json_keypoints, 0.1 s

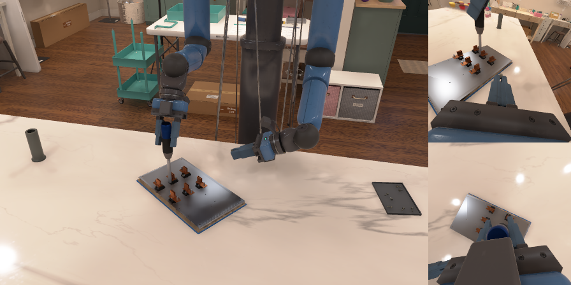R 479 -195 172, 52 0 -86, 0 -100 0, 35. L 379 -5 98, 0 -91 -41, -100 0 0, 3. Camera 1369 166 747, -83 -20 -52, -24 97 0
{"right": {"points": [416.6, -195.4, 275.0, 478.5, -167.7, 172.3, 478.6, -222.6, 172.2]}, "left": {"points": [378.3, 104.5, 147.1, 367.5, -5.2, 98.4, 390.1, -5.1, 98.4]}}

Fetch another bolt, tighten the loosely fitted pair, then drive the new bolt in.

{"right": {"points": [417.0, -195.6, 270.0, 478.1, -185.7, 166.7, 478.1, -206.1, 166.7]}, "left": {"points": [379.0, 104.2, 146.8, 366.6, -5.5, 98.0, 392.3, -5.4, 98.0]}}
